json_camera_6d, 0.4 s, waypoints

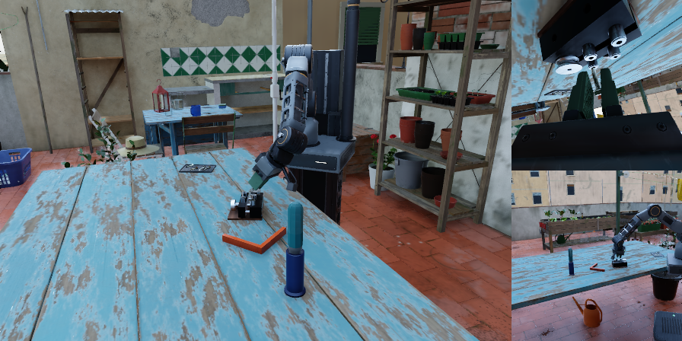R 2 40 1159, -56 68 48, -52 17 -84, 13. Base. Camera 1277, -3 -95 -32
{"arm": {"position": [0.002, 0.040, 1.159], "rotation": [0.652, 0.713, -0.259, -0.516, 0.167, -0.840], "gripper": 0.013}, "base": [0.000, 0.000, 0.000]}

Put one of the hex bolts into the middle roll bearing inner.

{"arm": {"position": [0.002, 0.049, 1.161], "rotation": [0.654, 0.710, -0.260, -0.515, 0.167, -0.841], "gripper": 0.007}, "base": [0.000, 0.000, 0.000]}
